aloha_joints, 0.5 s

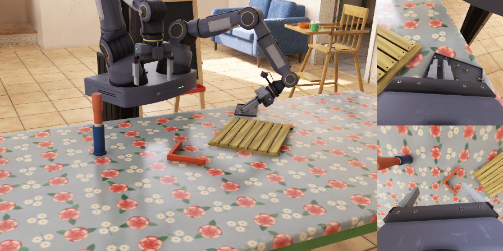R joints 16 14 2 93 -21 69 13, 433 -371 1023, 0 0 -100, 34 94 0, 110. L joints 9 69 -16 67 23 88 23, 442 186 785, -57 -59 -57, -72 69 0, 13. Torso joints 508. Base. Camera 1514 -1470 1446, -60 72 -36, 76 65 2
[0.152, 1.209, -0.286, 1.177, 0.405, 1.542, 0.393, 0.11, 0.282, 0.252, 0.036, 1.620, -0.370, 1.200, 0.221, 1.00, 0.508, 0.000, 0.000, 0.000]

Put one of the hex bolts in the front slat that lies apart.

[0.157, 1.226, -0.284, 1.171, 0.405, 1.531, 0.388, 0.21, 0.282, 0.252, 0.036, 1.620, -0.370, 1.200, 0.221, 1.00, 0.508, 0.000, 0.000, 0.000]
